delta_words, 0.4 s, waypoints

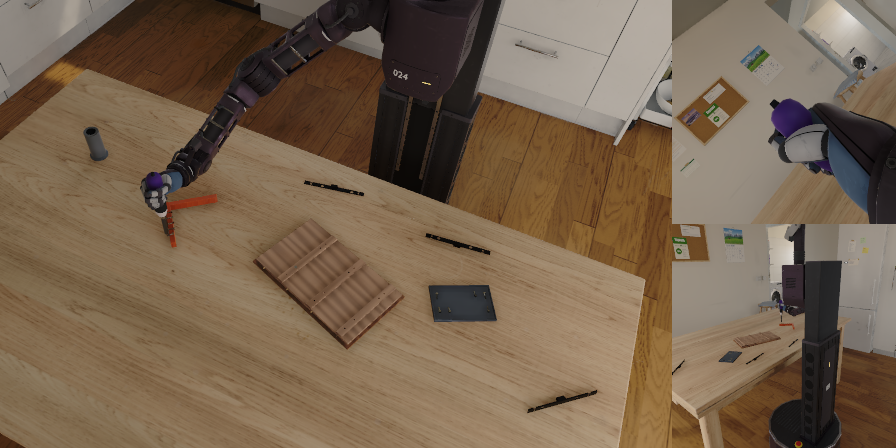R -331 1005 828, 24 -14 -96, -96 -17 -21, 0, tips 30 53 87, 16 29 64, 5 26 62, -7 23 59, -18 26 51. Base. Camera 1208, 4 79 62, 100 -6 0

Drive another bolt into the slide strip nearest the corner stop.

R down 3 tipaway 1t498510494i500509478m500512484r499511483l500509489 B500500500
